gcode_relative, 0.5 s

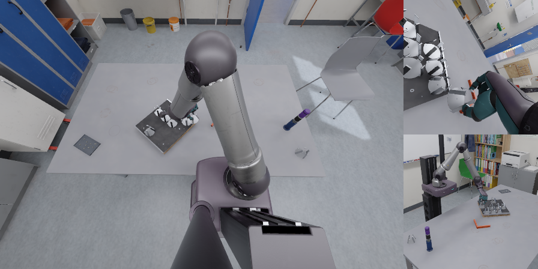R 447 218 159, 0 -32 -95, 100 0 0, 24, tips 15 20 124, 15 73 125, 6 45 63, -10 43 56, -22 42 51. Base. Camera 2 156 849, 41 0 -91, 1 -100 0

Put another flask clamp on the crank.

G91 G1 X-20.4 Y71.9 Z-8.7 A0.0 B-0.2 C3.5 S8.7
